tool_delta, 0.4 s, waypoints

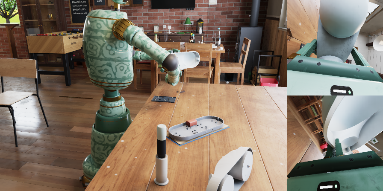R 233 383 1722, 27 -12 95, 9 -98 -15, 4. L 243 328 1757, 42 -2 -91, 0 -100 2, 110. Base. Camera 542, -1 32 95, 100 2 0

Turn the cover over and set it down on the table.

R500500500500500500496 L500500500500500500487
